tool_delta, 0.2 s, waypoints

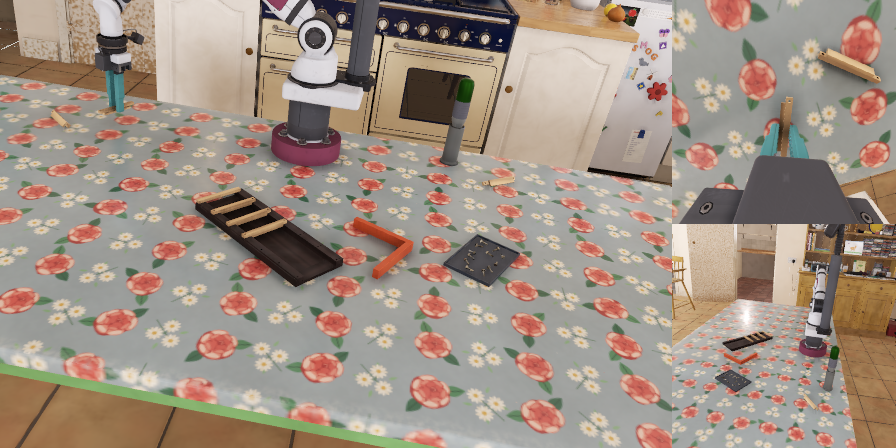R -474 600 1459, 0 100 1, -83 -1 55, 14. Camera 644, 6 51 86, 99 -12 0

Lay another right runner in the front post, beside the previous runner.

R539474497501501480496
